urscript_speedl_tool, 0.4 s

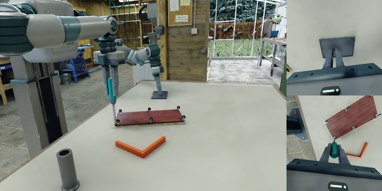R -140 235 801, 0 100 1, 82 1 -58, 28. L 87 369 1212, 13 99 -1, 9 0 100, 10. Base. Camera 1156, -2 30 95, 100 5 0

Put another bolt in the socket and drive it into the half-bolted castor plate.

speedl(in_tool([-0.001, 0.000, 0.000, 0.00, 0.00, 0.00]), a=5) # right
rq_move(255) # right
speedl(in_tool([0.001, 0.001, 0.021, -0.01, -0.01, -0.05]), a=5) # left
rq_move(242) # left
set_base([0.000, 0.000, 0.000])
